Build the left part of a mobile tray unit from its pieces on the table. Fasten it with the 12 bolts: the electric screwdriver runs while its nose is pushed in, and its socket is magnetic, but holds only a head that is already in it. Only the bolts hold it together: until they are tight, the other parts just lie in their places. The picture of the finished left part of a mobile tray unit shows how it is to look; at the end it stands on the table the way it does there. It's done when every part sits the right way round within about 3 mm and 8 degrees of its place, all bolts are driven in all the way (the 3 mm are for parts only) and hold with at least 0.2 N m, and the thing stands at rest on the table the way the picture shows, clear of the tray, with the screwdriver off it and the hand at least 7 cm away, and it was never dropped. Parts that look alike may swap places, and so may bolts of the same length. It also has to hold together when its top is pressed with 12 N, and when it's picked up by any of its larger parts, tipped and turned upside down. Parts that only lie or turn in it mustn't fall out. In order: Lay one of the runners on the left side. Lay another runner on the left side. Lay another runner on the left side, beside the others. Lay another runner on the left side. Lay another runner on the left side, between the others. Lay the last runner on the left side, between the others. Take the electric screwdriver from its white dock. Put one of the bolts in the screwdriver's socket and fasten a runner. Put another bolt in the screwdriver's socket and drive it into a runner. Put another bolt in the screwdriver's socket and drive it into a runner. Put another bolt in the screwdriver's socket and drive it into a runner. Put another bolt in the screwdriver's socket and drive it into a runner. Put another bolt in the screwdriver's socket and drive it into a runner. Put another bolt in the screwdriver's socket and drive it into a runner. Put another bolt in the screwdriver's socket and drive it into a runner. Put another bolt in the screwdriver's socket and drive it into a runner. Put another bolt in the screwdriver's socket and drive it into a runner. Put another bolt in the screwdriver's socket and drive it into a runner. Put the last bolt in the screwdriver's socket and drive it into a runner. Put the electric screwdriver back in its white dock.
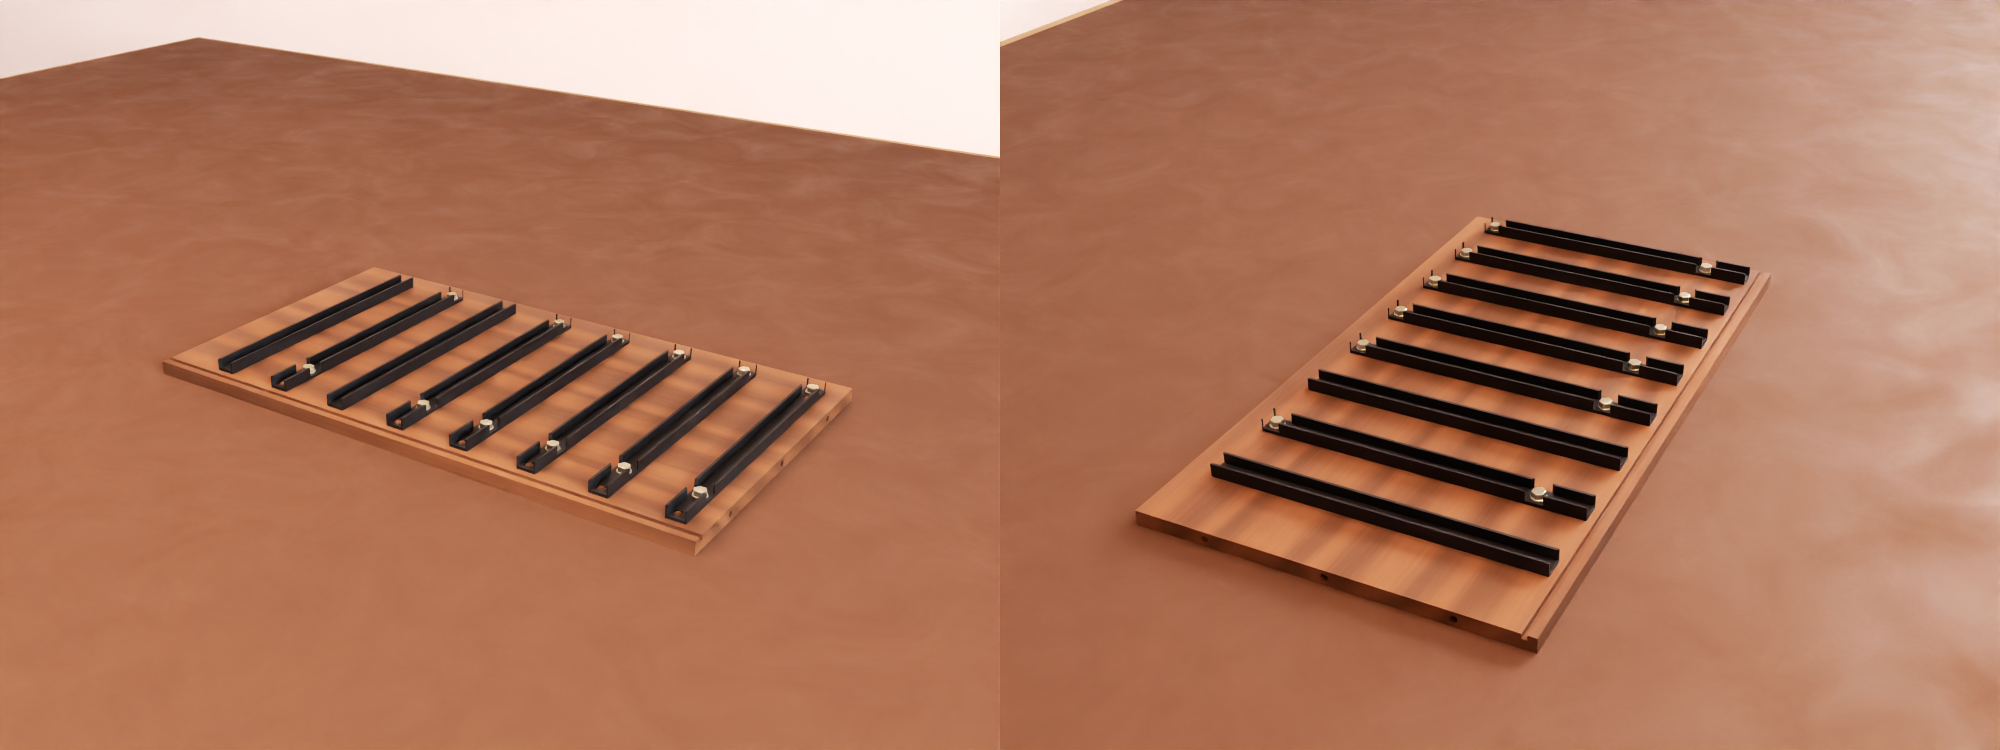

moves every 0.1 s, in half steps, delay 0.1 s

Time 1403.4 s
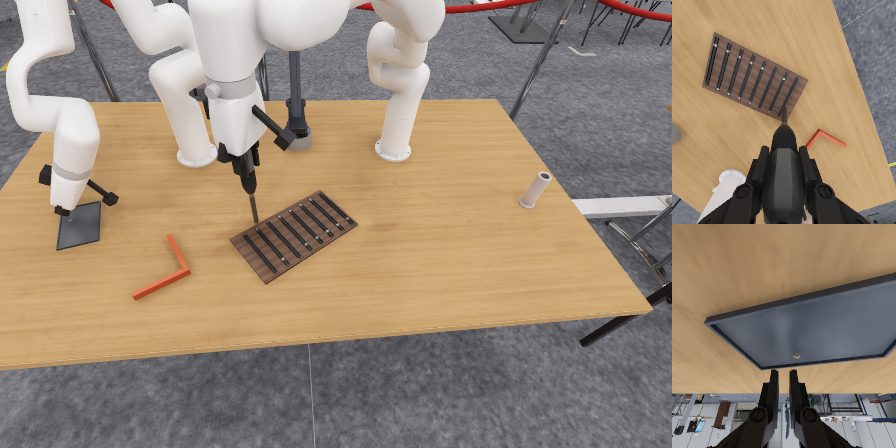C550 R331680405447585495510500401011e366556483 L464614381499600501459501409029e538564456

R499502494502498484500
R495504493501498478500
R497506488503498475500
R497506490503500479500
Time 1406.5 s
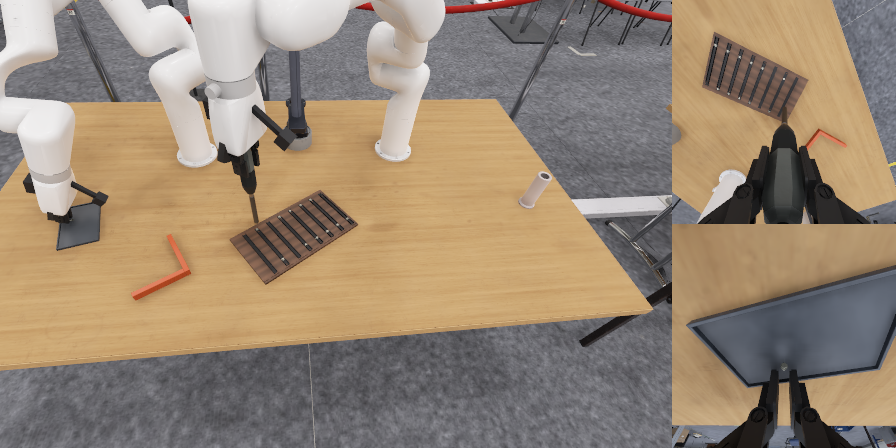C550 R331684402468595497511500401011e355563487 L464614381499600501459501409029e538564457

R500504500
R500504500
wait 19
R498504500500500500495
R498504500500500500495
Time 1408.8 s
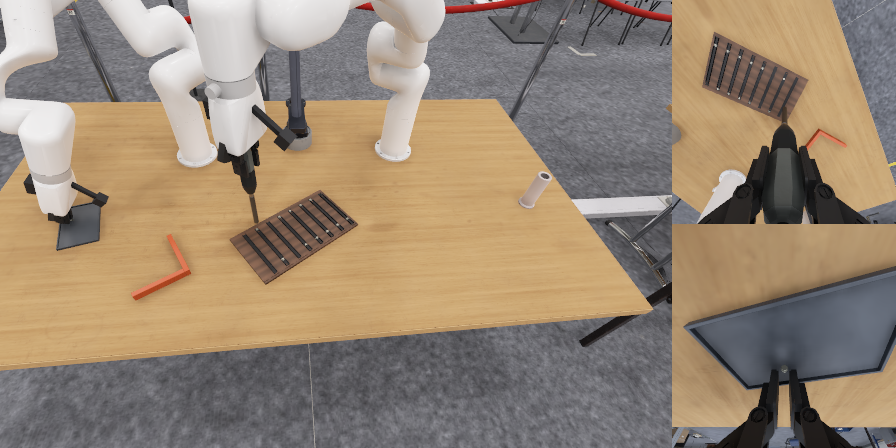C550 R331685402468595497511500401011e355563487 L464614381499600501459501409029e538564456

R498504500500500500495
R500504502500500500493
R502498502
hold
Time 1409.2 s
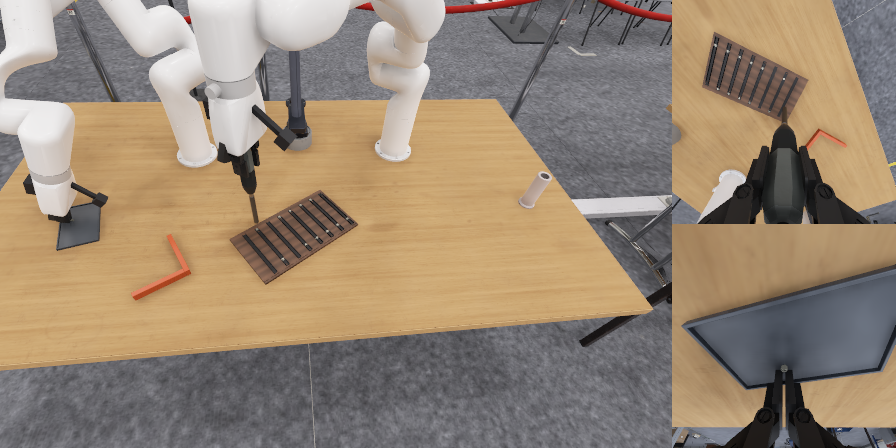C550 R330685402468595496511500401002e355564487 L464614381500600501459501409029e538564456

R500502500
R498504500
hold
hold
hold
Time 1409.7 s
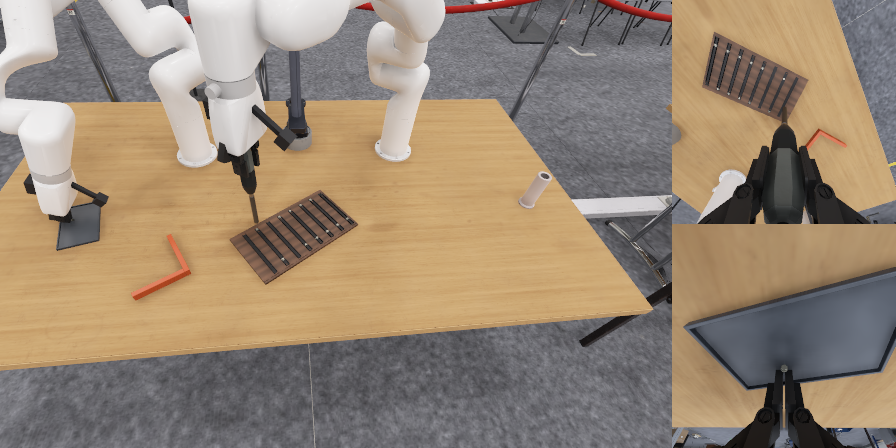C550 R331685402468595496511500401002e355564487 L464614381499600501459501409029e538564456

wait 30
R500496500 L500498500500504500500
R502488498 L500498498500508500500
R507478495498502498500 L500496500500514500500
R517470492498504496500 L500496500500520500500
R532464484495504491500 L498494500500526502500
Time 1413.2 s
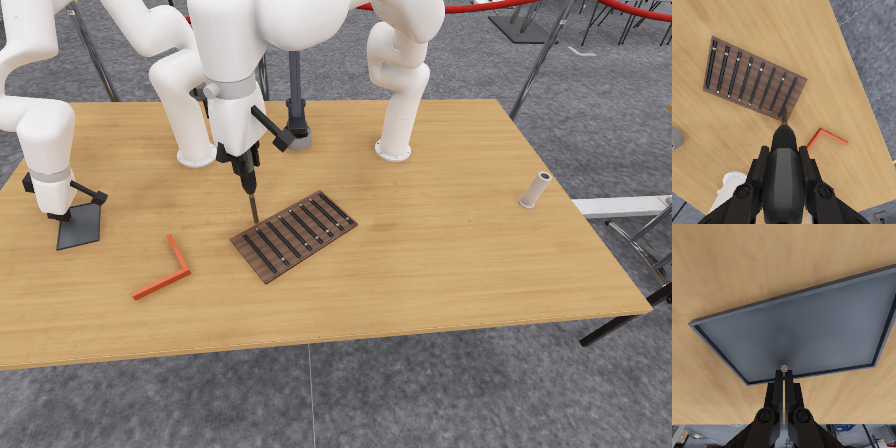C550 R332682402469595496510499400002e357562488 L464614381500600501452501412029e538564456

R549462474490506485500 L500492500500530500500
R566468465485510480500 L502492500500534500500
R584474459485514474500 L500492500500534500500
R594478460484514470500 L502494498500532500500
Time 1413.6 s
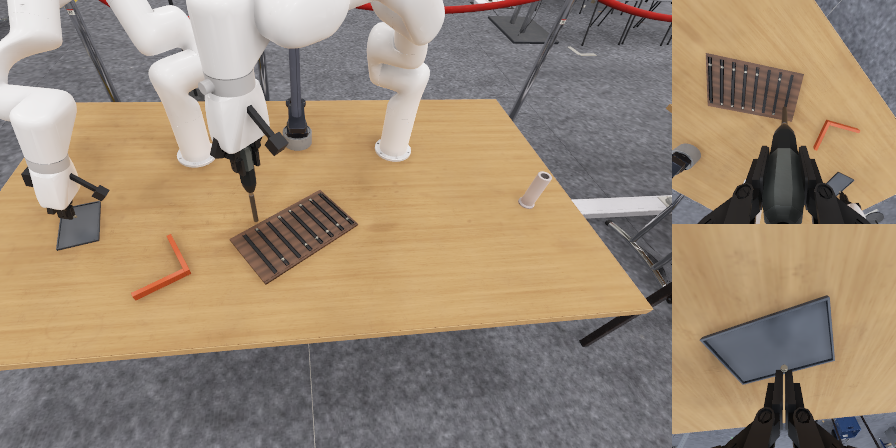C550 R343675396479597490503490401002e358563492 L464613381500600502433501426029e538565455

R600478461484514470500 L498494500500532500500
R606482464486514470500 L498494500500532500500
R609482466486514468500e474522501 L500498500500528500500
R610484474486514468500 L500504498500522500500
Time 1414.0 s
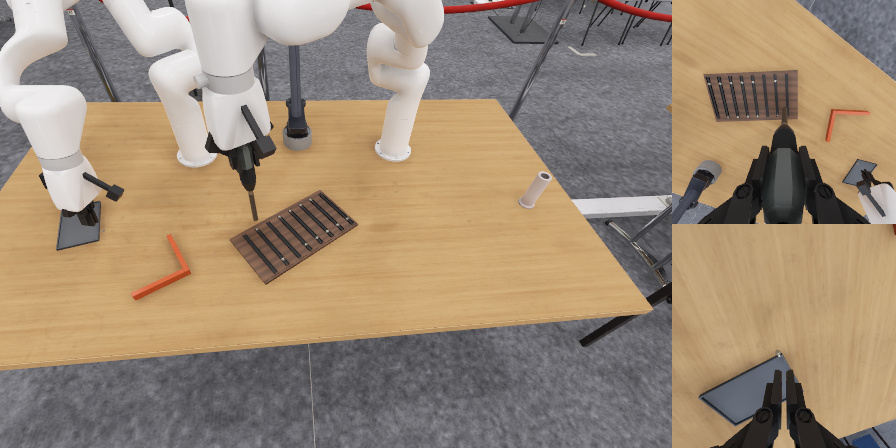C550 R365670388499598480489480403004e353566493 L464612381500600502418501443029e538565455

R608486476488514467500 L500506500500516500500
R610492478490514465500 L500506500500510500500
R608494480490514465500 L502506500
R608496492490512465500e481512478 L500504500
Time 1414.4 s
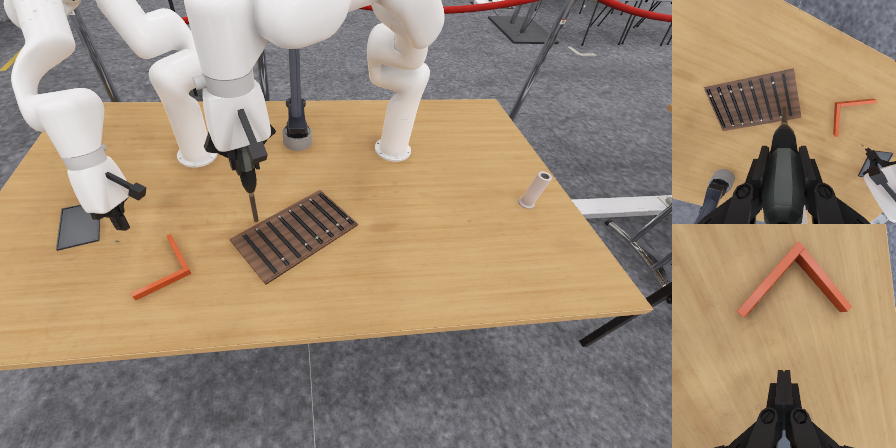C550 R388668382520594471473477406000e350568490 L464614381500600502412501452029e538565455

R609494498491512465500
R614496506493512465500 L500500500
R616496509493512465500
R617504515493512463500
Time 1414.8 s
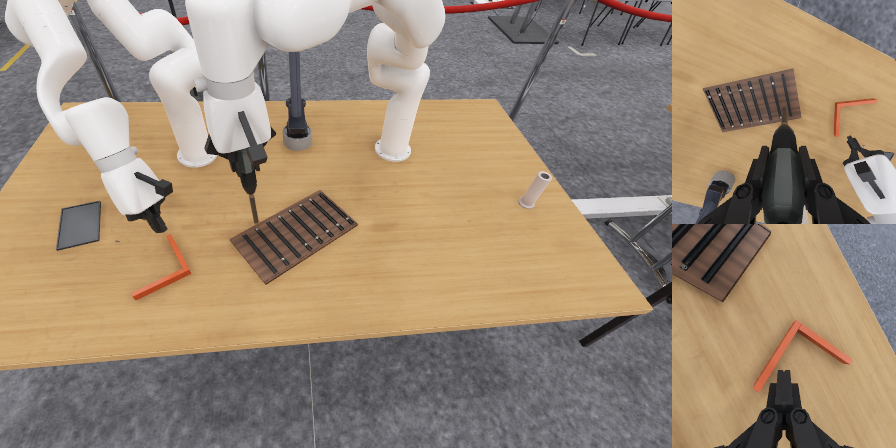C550 R411666382539585464460480411000e349568482 L464614381500600501412501452029e538565455

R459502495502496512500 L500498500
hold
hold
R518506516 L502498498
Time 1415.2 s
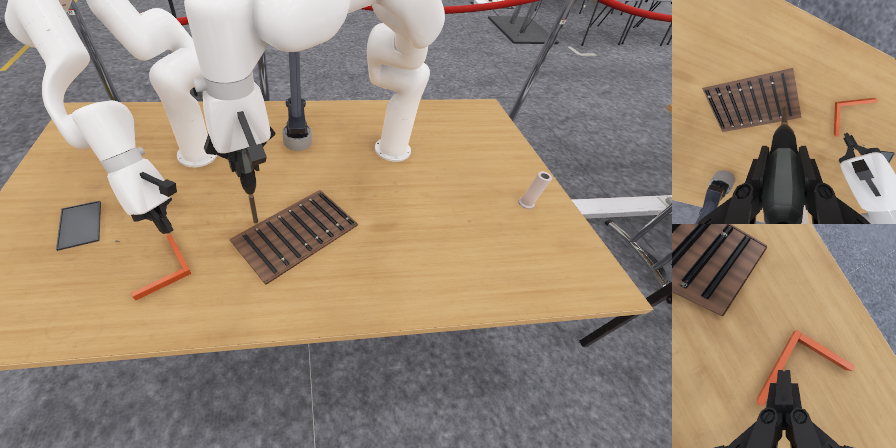C550 R410666382539585464461480410000e347569484 L464614381500600501412501452029e538565455

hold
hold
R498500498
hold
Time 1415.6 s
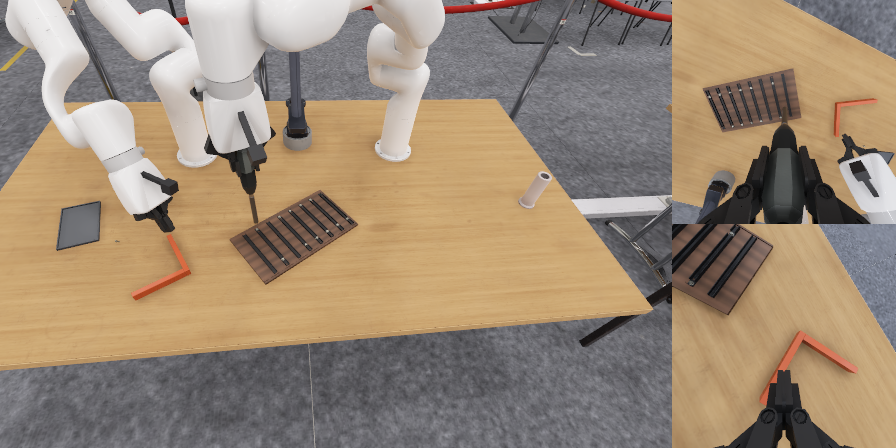C550 R410666382538585464461480410000e348569484 L464614381500600502412501452029e538565455

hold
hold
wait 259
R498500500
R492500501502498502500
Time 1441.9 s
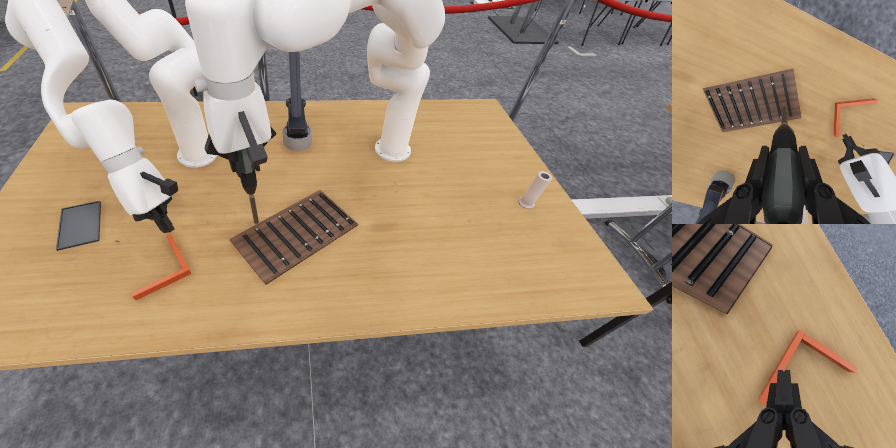C550 R409667382538585464461479410000e348569484 L464614381500600502412501452029e538565455

R480498503504496503514
R462496503507492507511
R442498505511490509500
R424504508516486512500
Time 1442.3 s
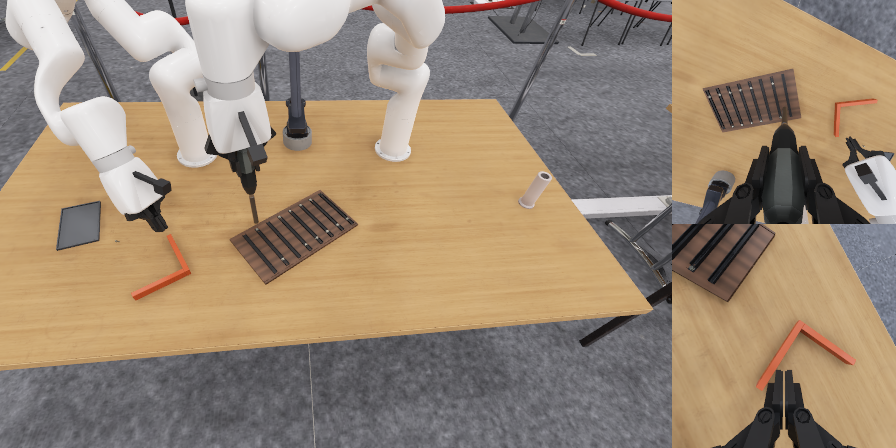C550 R402666383536589470466482408011e344573489 L464614380500600501412501452029e538565455

R413514511518484514500
R409522512520480514500
R417528511520480512500
R422536508518484512500
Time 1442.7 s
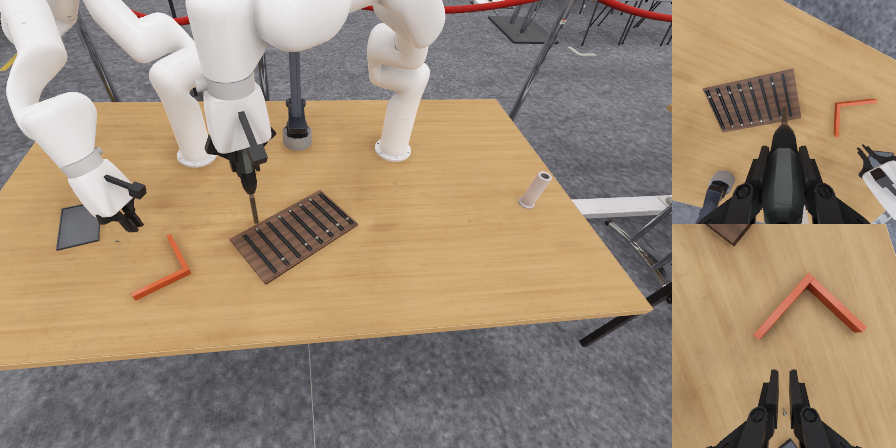C550 R384670385530594486480492402011e342576490 L464614381500600501412501452029e538565455

R437542508515486510500
R456542506511490509500
R472540502507494505500
R490536501
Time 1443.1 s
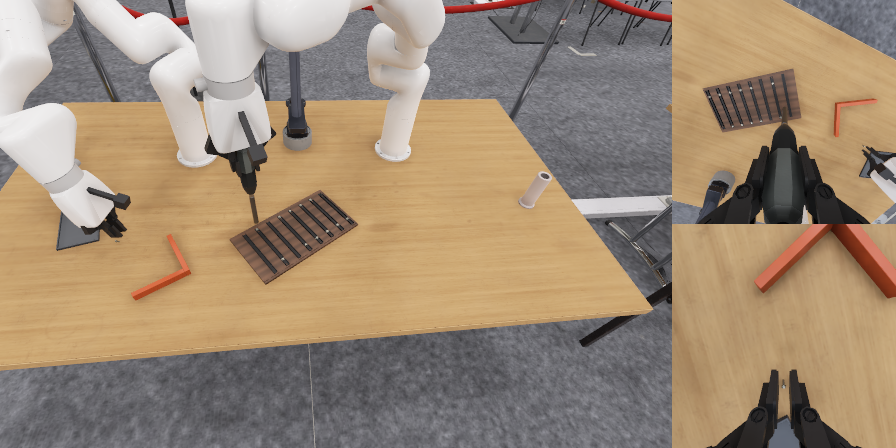C550 R374679386526596496488499401011e340577484 L464614381500600501412501452029e538565455

R496528499502500502500
R502516498
R500508500
hold
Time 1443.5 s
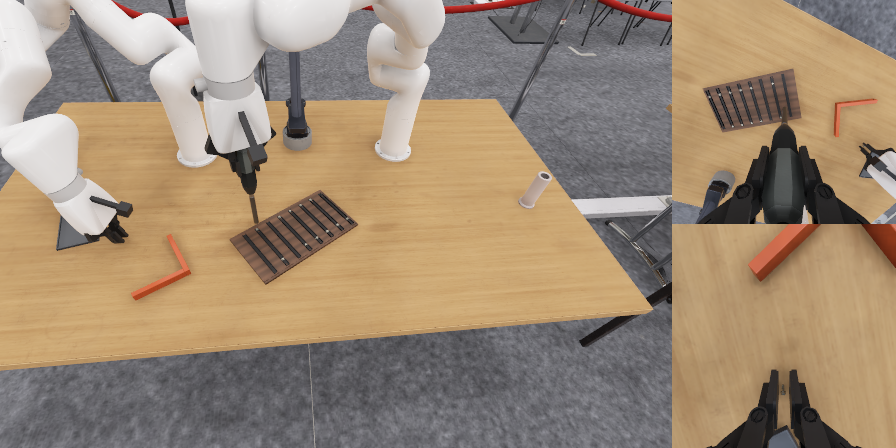C550 R373683386525597497488500401011e340578481 L464614381500600501412501452029e538565455

hold
hold
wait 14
R500504500500496500500
R502508502500492500500
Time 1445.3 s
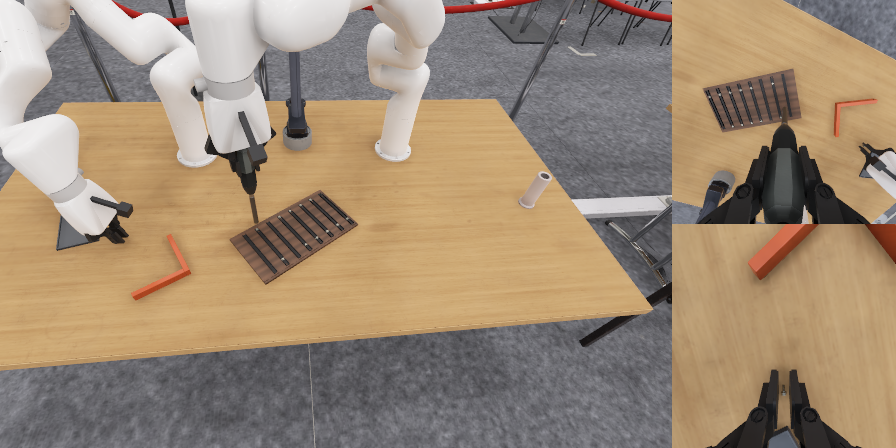C550 R373683386525597497489500401011e340578481 L464614381500600501412501452029e538565455

R501510504
R498508502
R498506502
R502504500498498500500
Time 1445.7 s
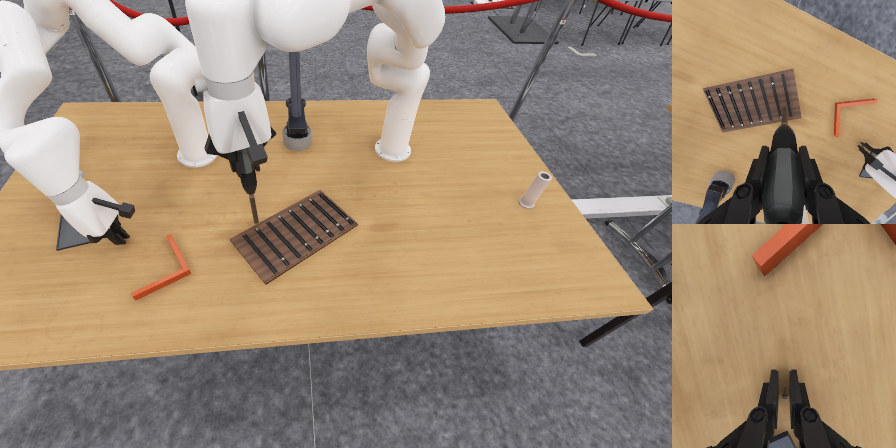C550 R373685387525597498492500400011e339578480 L464614381500600501412501452029e538565455

hold
R500504500500500500500
hold
hold
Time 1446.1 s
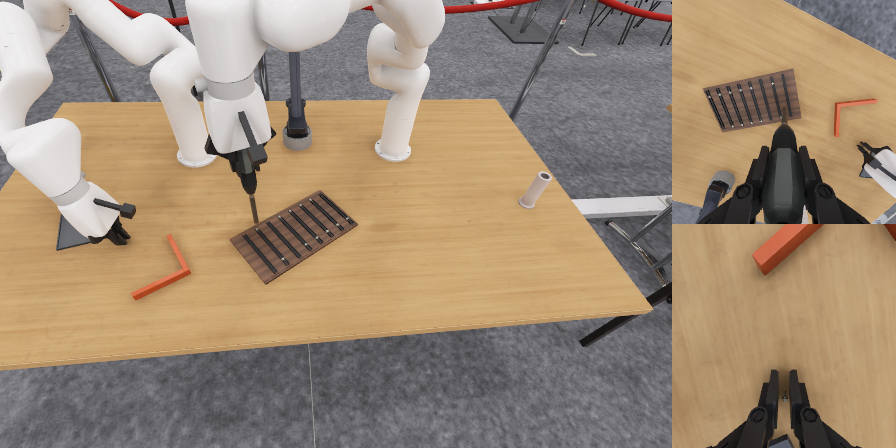C550 R373686387525597498492500400011e339579480 L464614381500600501412501452029e538565455

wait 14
R500502500500500500494
R500502500500500500494
R500502500500500500494
R500502500500500500489
hold
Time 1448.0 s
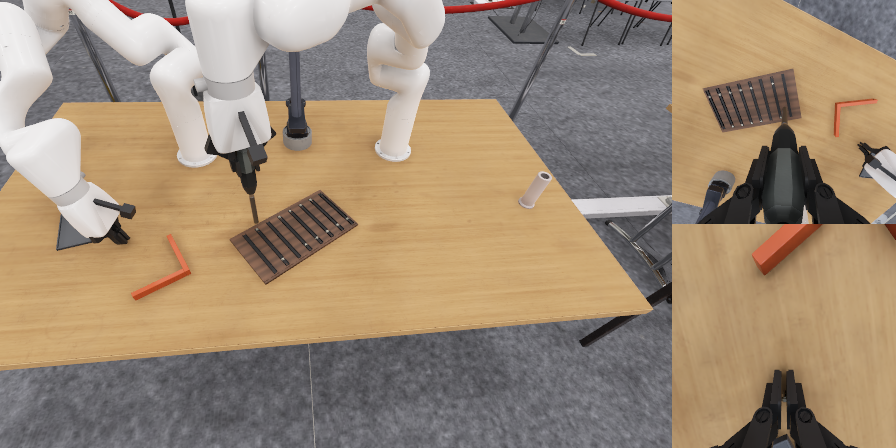C550 R373686387525597498492500400002e339579480 L464614381500600501412501452029e538565455

hold
hold
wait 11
R500496500
R500488500
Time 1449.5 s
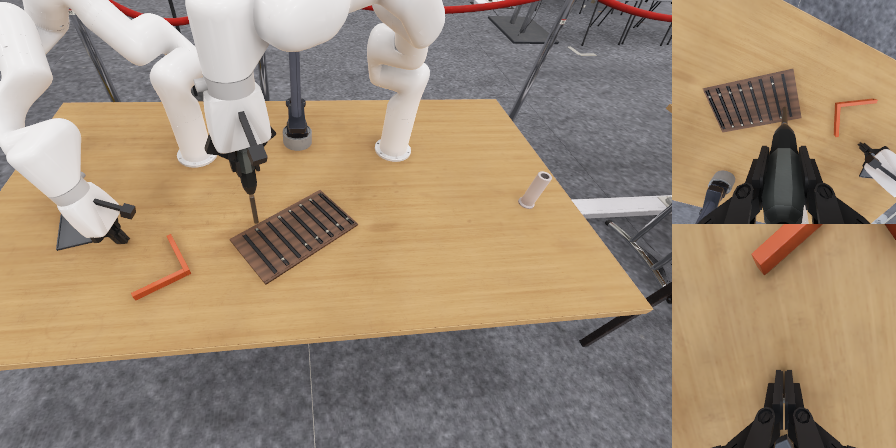C550 R373686387525597498492500400002e339579480 L464614381500600502412501452029e538565455

R500476498500502500500
R503468496502504498500
R514466496506508497500
R522466495510514497500
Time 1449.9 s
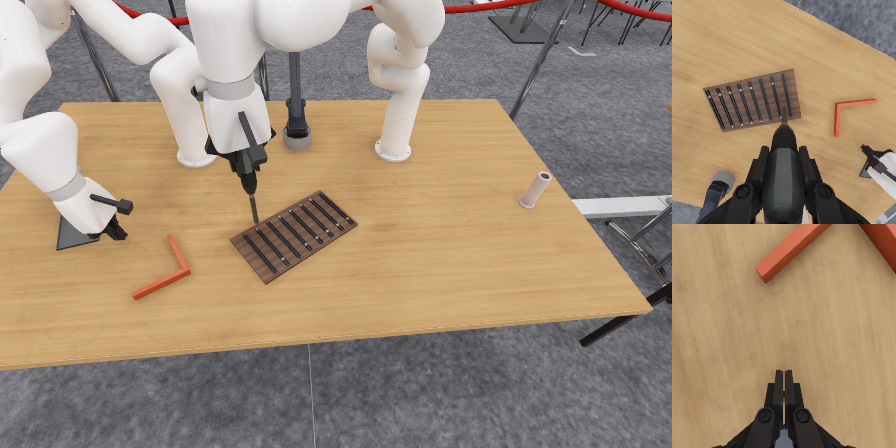C550 R374680386526596499489502401002e340577482 L464614381500600502412501452029e538565455

R531472494516520496500
R535480493520524495500
R544484494522526495500
R546486494524528497500
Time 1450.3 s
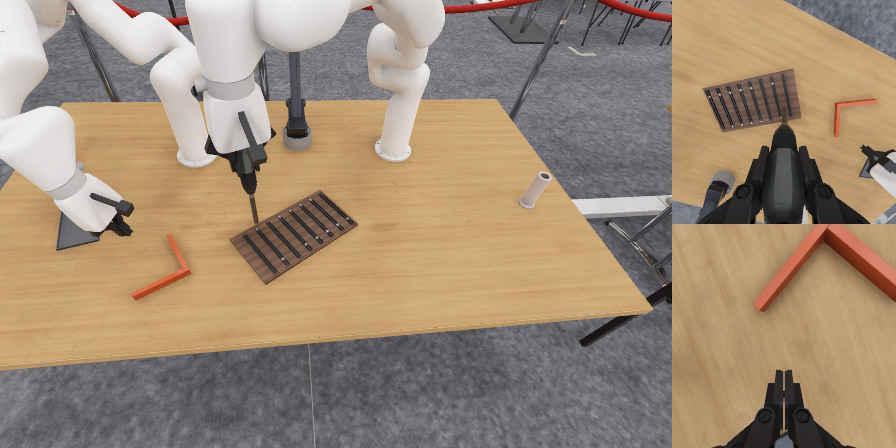C550 R382675385530595506472515405002e342574476 L464614381500600502412501452029e538565455

R545488492524530497500
R547488490524530497500
R545490492524530497500
R545488492524528499500
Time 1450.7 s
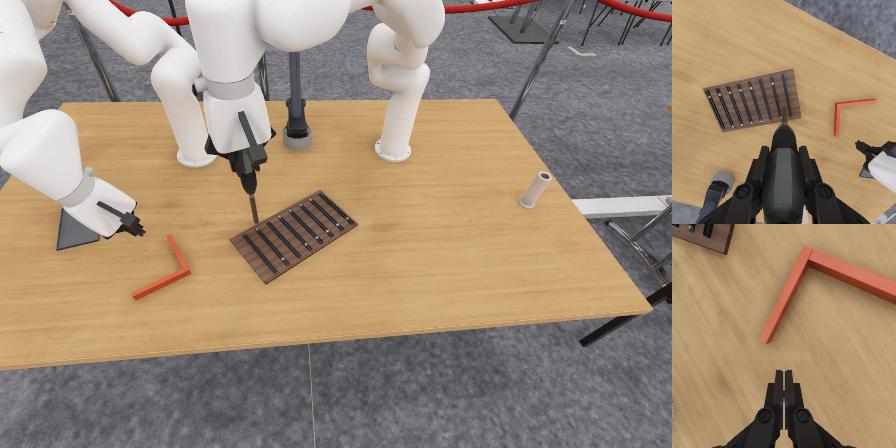C550 R392672383534593516453532417002e345572467 L464614380500600501412501452029e538565455

R543486492524528501500
R543486492524528501500
R547488492526528501500
R547488492527528503500
